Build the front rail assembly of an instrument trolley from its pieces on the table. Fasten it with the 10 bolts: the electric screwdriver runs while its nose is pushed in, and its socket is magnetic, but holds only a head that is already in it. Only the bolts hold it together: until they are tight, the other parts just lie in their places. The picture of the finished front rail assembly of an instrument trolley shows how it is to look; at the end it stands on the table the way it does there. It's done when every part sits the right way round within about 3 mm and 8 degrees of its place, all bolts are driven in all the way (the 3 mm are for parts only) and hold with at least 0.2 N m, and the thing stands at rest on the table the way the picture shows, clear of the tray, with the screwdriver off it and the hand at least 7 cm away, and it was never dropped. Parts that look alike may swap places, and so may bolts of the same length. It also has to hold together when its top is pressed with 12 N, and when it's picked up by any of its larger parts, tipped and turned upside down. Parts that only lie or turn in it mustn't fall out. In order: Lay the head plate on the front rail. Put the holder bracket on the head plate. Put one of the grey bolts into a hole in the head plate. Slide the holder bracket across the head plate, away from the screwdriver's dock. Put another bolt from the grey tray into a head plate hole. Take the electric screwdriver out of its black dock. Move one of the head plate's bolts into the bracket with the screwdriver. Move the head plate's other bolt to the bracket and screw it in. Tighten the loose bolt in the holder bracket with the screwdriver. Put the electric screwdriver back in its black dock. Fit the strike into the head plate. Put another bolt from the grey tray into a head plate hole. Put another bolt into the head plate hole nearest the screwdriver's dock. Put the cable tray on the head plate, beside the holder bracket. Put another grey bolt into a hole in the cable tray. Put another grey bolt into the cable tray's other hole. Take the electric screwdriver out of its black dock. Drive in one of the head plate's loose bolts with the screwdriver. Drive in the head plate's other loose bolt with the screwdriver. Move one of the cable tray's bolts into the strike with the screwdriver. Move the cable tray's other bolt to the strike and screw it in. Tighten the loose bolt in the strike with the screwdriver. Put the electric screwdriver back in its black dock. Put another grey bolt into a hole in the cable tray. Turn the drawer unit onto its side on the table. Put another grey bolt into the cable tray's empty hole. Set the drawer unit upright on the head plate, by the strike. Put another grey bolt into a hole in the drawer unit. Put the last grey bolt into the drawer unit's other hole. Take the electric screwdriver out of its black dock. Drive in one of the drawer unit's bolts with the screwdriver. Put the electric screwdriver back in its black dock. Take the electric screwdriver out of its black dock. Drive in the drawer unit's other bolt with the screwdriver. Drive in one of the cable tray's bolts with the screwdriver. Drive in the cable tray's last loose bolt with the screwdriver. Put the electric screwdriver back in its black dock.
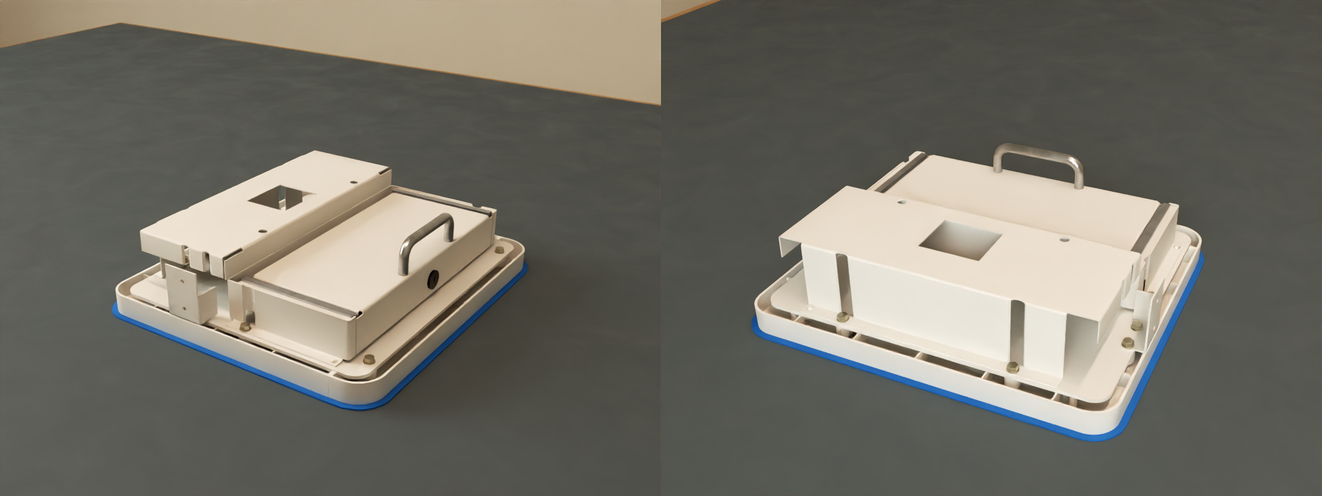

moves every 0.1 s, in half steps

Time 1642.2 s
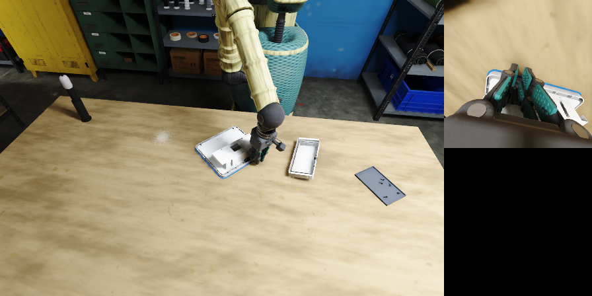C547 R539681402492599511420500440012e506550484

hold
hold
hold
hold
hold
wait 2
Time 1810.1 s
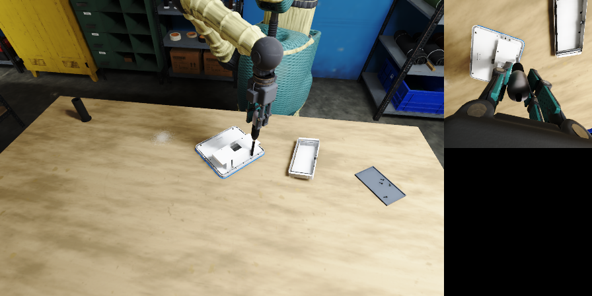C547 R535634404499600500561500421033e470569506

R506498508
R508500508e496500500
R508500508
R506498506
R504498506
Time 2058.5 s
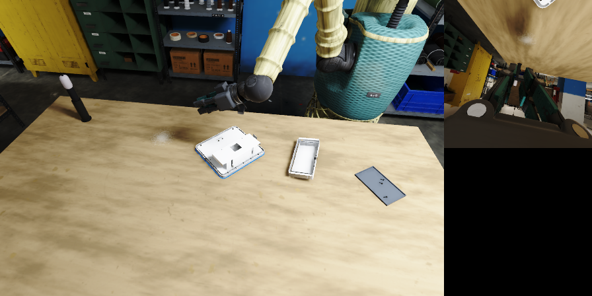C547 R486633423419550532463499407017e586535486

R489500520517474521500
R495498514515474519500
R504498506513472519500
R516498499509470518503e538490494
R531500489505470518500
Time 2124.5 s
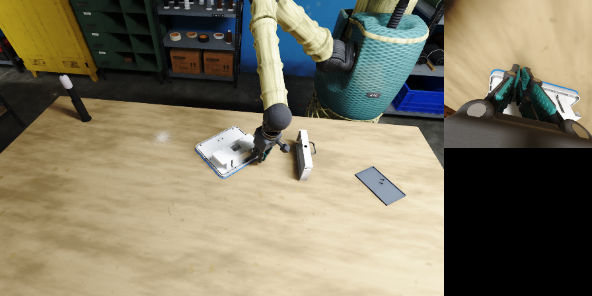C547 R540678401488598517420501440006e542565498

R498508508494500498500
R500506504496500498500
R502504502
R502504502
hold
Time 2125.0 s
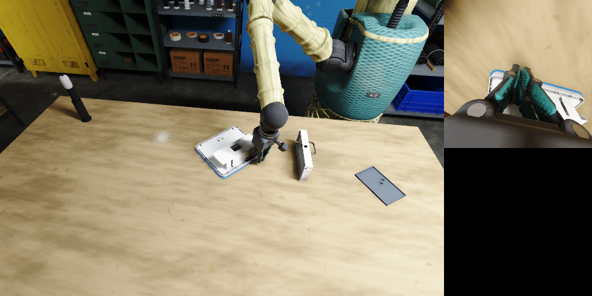C547 R540680402490598514420500440006e540566501

hold
hold
hold
hold
hold
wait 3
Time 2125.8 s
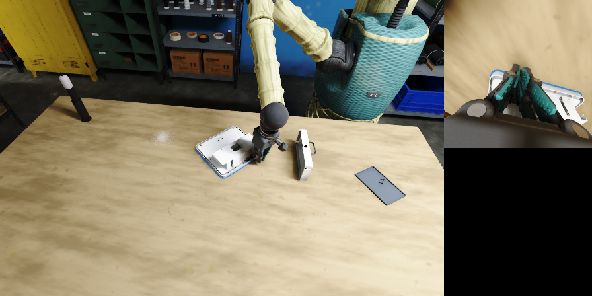C547 R540680402490598514420500440006e540566501

hold
hold
hold
hold
hold
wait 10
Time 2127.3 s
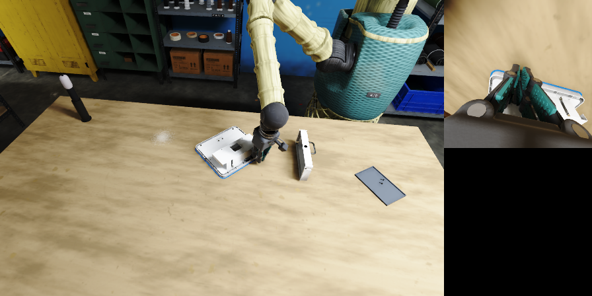C547 R540680402490598514420500440006e540566501

hold
hold
hold
hold
hold
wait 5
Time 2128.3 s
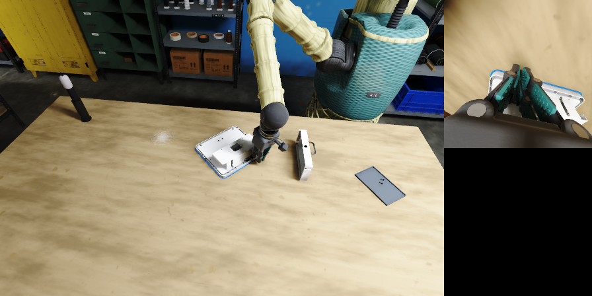C547 R540680402490598514420500440006e540566501

hold
hold
hold
hold
hold
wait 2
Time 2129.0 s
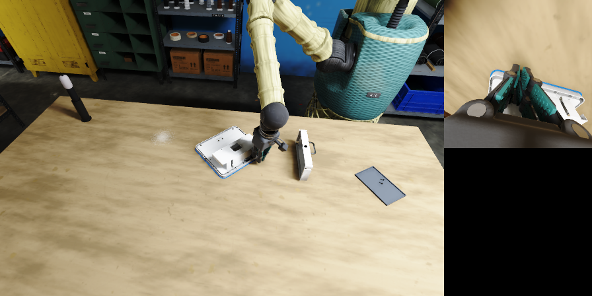C547 R540680402490598514420500440006e540566501

hold
hold
hold
R500500500
R498496498
R496496498
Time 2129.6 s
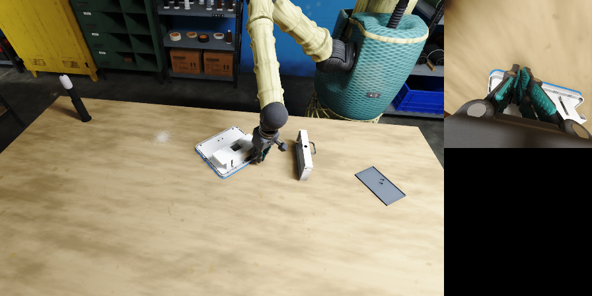C547 R540680402490599514420500440006e540566501

R498496496498500500500
R500500496e492508502
R500502498
hold
hold
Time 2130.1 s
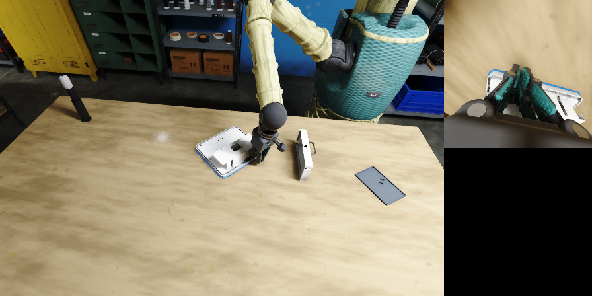C547 R539680401490599513420500440006e539567501

R502500502
hold
hold
R500500502
hold
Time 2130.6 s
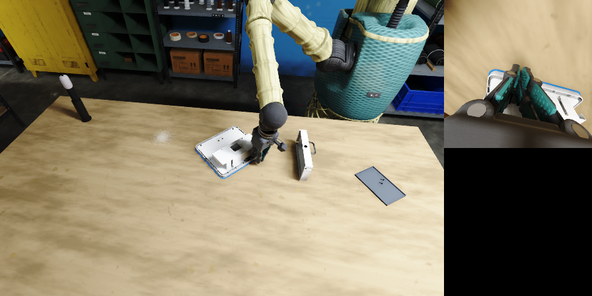C547 R539680402490599513420500440006e539567501

hold
hold
R500502500
hold
R500502500
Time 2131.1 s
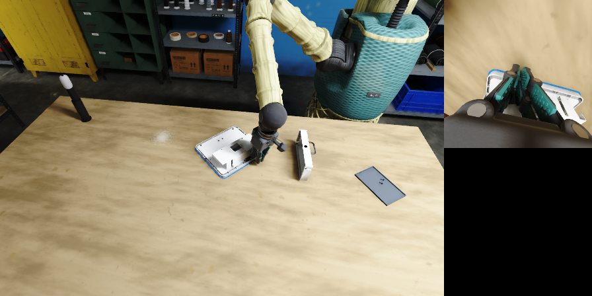C547 R539680402490599513420500440006e539567501

hold
hold
hold
hold
hold
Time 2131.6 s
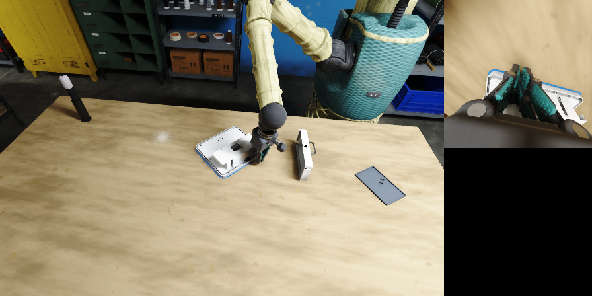C547 R539680402490599513420500440006e539567501

hold
hold
hold
hold
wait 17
R502500500
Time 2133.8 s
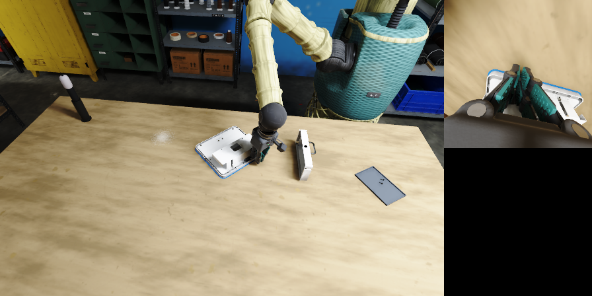C547 R539680402490599513420500440006e539567501

R502502502
R500502502498500498500
R500502502
R500502502
R500502500500500500500
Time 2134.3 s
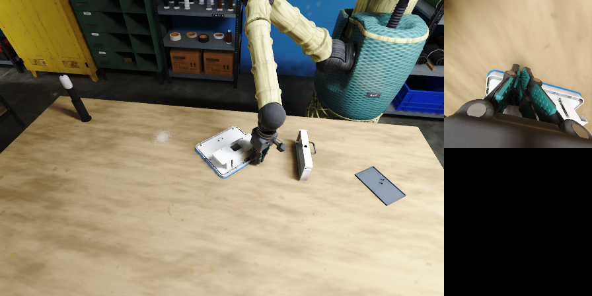C547 R539681402491599512420500440006e538568502

hold
hold
hold
hold
hold
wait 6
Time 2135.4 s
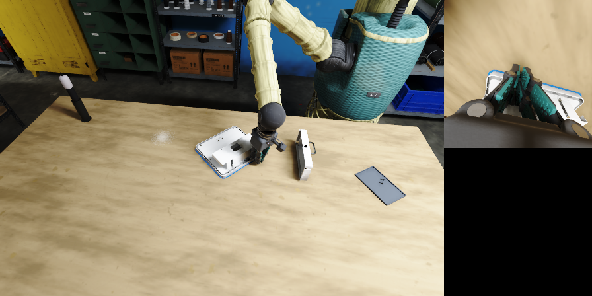C547 R539681402491599512420500440006e538568502

hold
hold
hold
hold
hold
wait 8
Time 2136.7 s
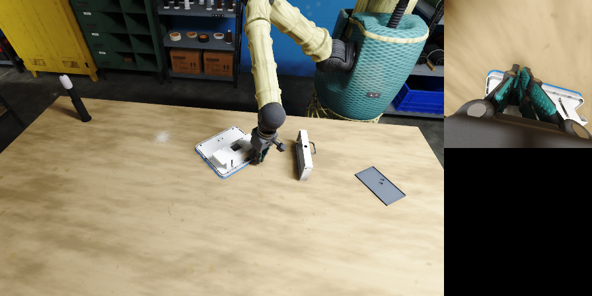C547 R539681402491599512420500440006e538568502

hold
hold
hold
hold
hold
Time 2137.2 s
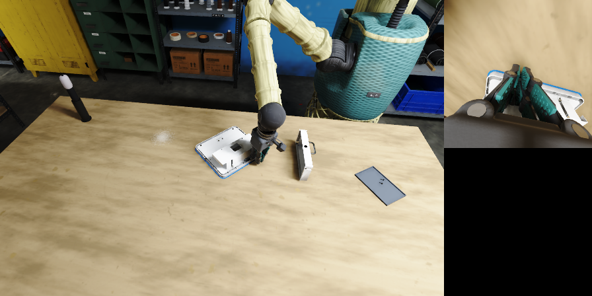C547 R539681402491599512420500440006e538568502

hold
hold
hold
hold
hold
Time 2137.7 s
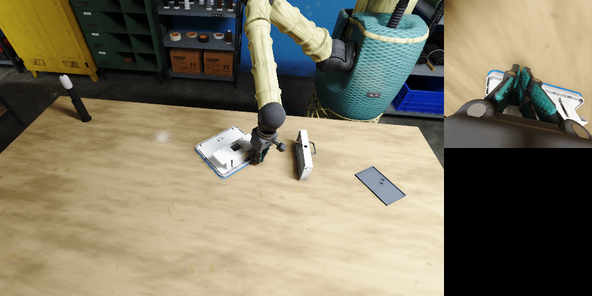C547 R539681402491599512420500440006e538568502

hold
hold
hold
hold
hold
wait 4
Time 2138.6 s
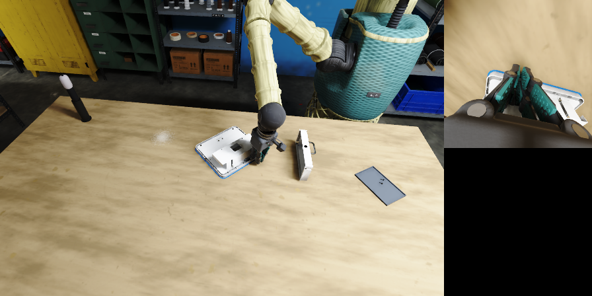C547 R539681402491599512420500440006e538568502

hold
hold
hold
hold
hold
R502500500
hold
hold
R502502500
R502504500
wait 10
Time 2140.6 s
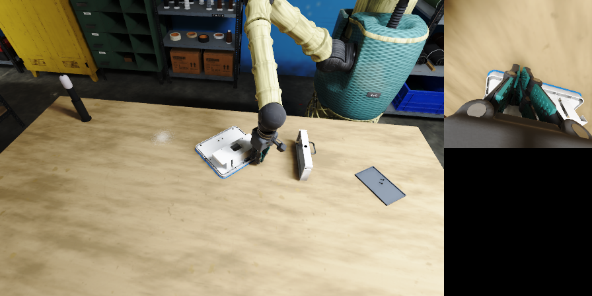C547 R539681402491599512420500440006e538568502

hold
hold
hold
hold
hold
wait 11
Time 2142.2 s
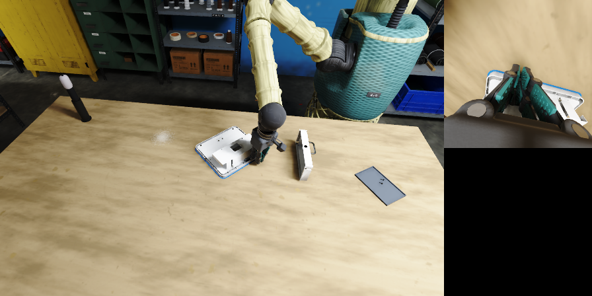C547 R539681402491599512420500440006e538568502

hold
hold
hold
hold
hold
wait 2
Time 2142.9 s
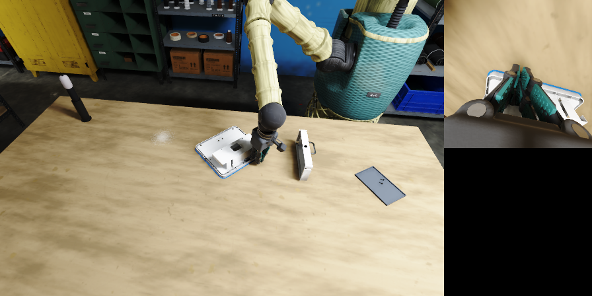C547 R539681402491599512420500440006e538568502

hold
hold
hold
hold
hold
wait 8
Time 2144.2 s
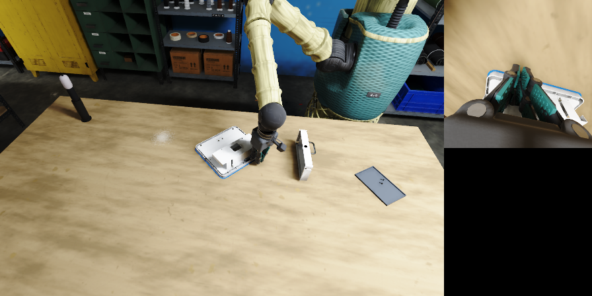C547 R539681402491599512420500440006e538568502

hold
R502502500
R502500500
hold
hold
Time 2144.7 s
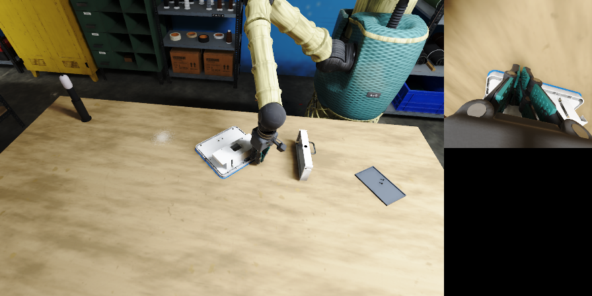C547 R539681402491599512420500440006e538568502

hold
hold
R502502500
hold
R502504500
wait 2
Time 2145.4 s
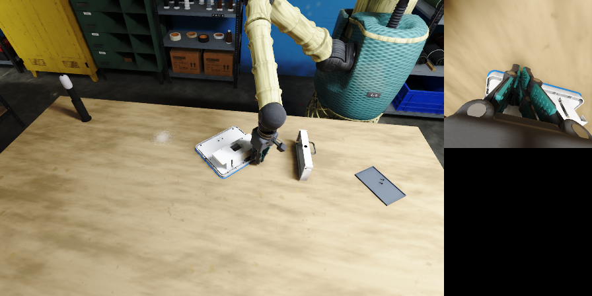C547 R539681402491599512420500440006e538568502

hold
hold
hold
hold
hold
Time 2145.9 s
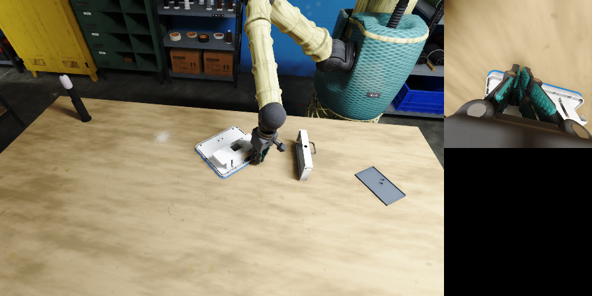C547 R539681402491599512420500440006e538568502

hold
hold
hold
hold
hold
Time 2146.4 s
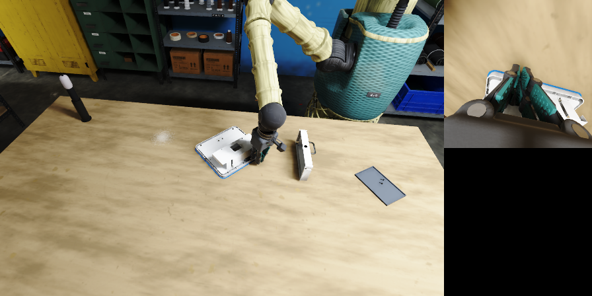C547 R539681402491599512420500440006e538568502

hold
hold
hold
hold
hold
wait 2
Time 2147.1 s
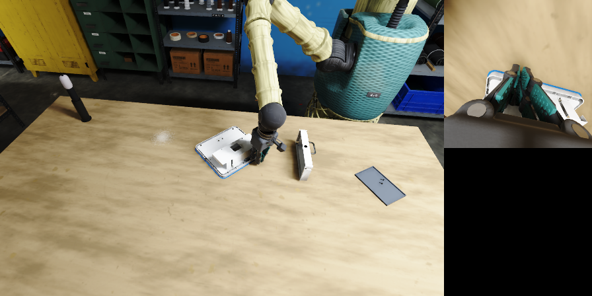C547 R539681402491599512420500440006e538568502

hold
hold
hold
hold
hold
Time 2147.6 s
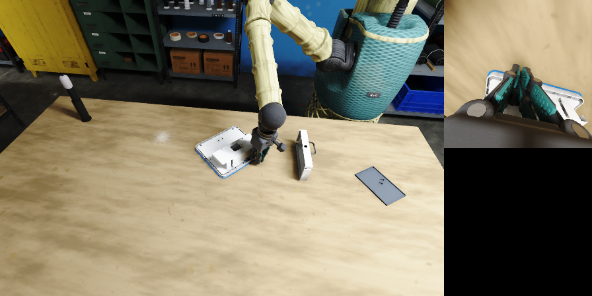C547 R539681402491599512420500440006e538568502

hold
hold
hold
hold
hold
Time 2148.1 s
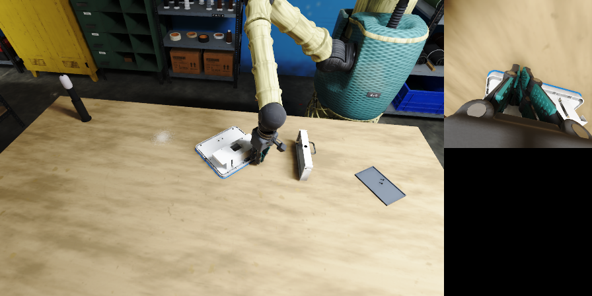C547 R539681402491599512420500440006e538568502

hold
hold
hold
hold
hold
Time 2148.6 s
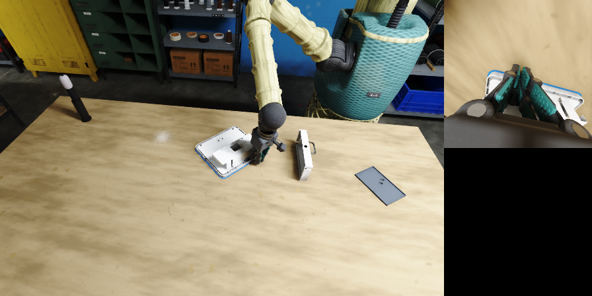C547 R539681402491599512420500440006e538568502

hold
hold
hold
hold
hold
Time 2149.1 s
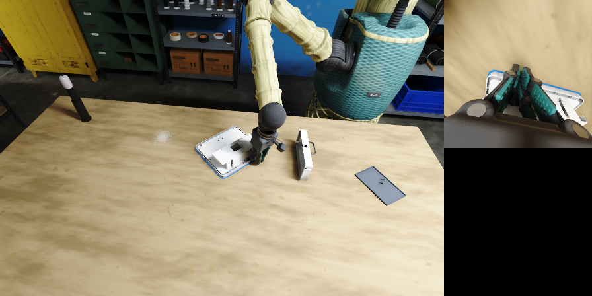C547 R539681402491599512420500440006e538568502

hold
hold
hold
hold
hold
hold
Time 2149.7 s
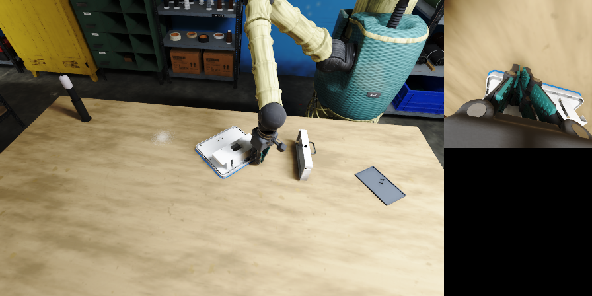C547 R539681402491599512420500440006e538568502

hold
hold
hold
hold
hold
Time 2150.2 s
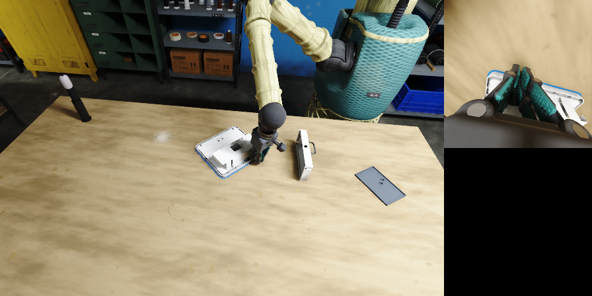C547 R539681402491599512420500440006e538568502

hold
hold
hold
hold
hold
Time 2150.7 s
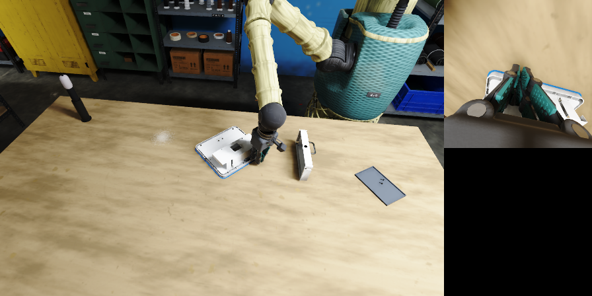C547 R539681402491599512420500440006e538568502

hold
hold
hold
hold
hold
hold
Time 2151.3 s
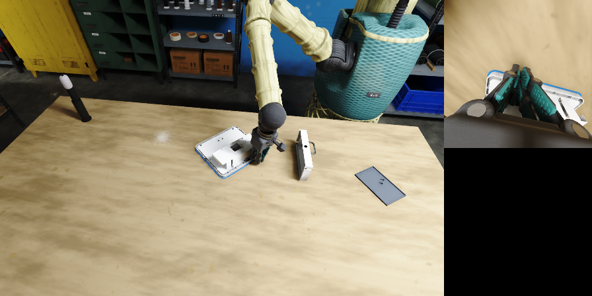C547 R539681402491599512420500440006e538568502

hold
hold
hold
hold
hold
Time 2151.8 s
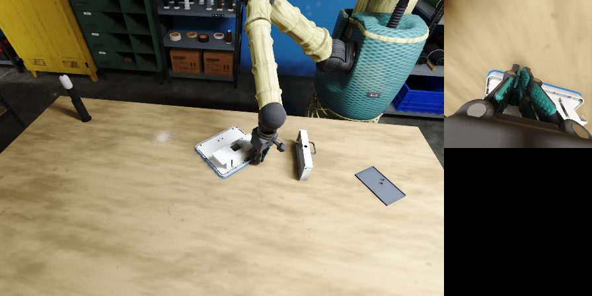C547 R539681402491599512420500440006e538568502

hold
hold
hold
hold
hold
hold
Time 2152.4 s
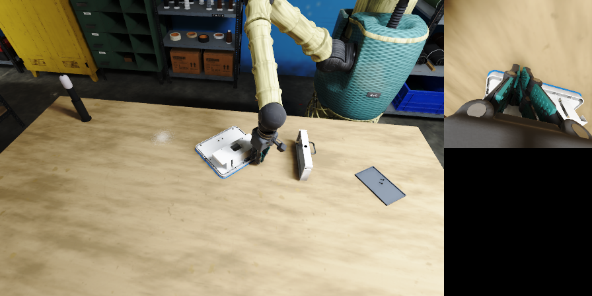C547 R539681402491599512420500440006e538568502

hold
hold
hold
hold
hold
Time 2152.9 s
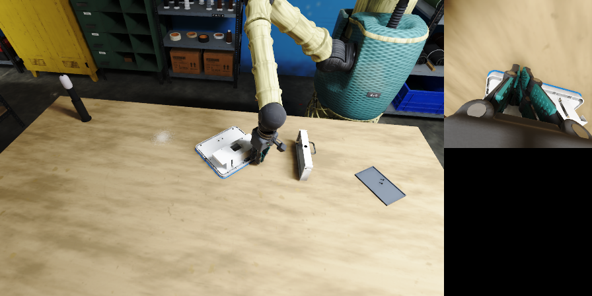C547 R539681402491599512420500440006e538568502

hold
hold
hold
hold
hold
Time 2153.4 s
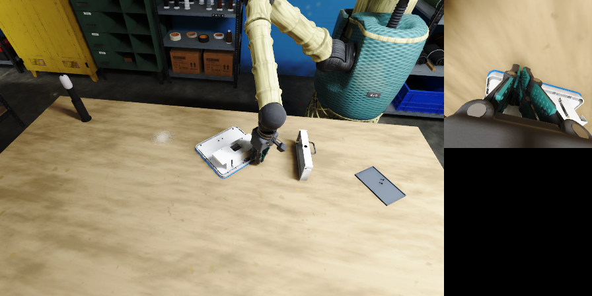C547 R539681402491599512420500440006e538568502

hold
hold
hold
hold
hold
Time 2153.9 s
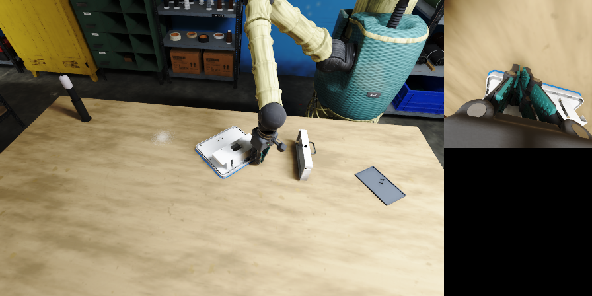C547 R539681402491599512420500440006e538568502

hold
hold
hold
hold
hold
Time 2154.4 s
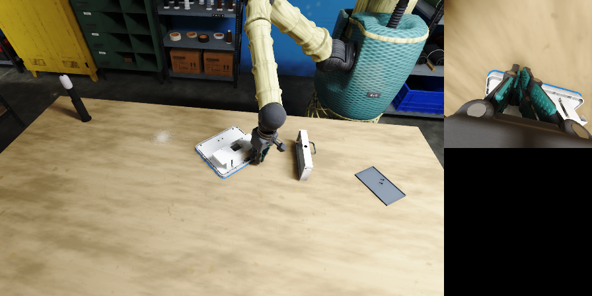C547 R539681402491599512420500440006e538568502

hold
hold
hold
hold
hold
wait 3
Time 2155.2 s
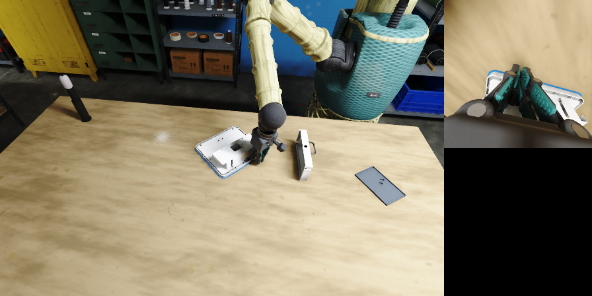C547 R539681402491599512420500440006e538568502

hold
hold
hold
hold
hold
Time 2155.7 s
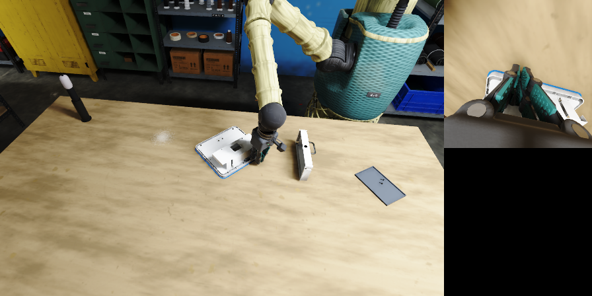C547 R539681402491599512420500440006e538568502

R502502500498500498500
R500500500496500496500
R500500502494500496500
R500500502494500496500
hold
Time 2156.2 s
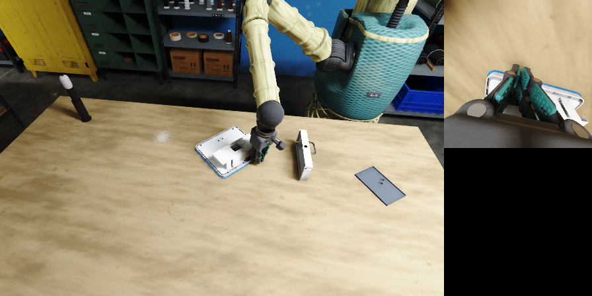C547 R539681402494599508420500440006e536569505

hold
hold
hold
hold
hold
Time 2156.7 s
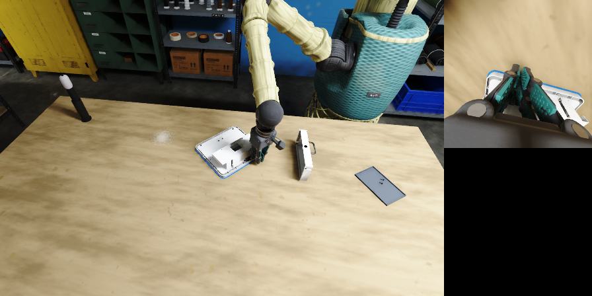C547 R539681402494599508420500440006e536569505

hold
hold
hold
hold
hold
hold
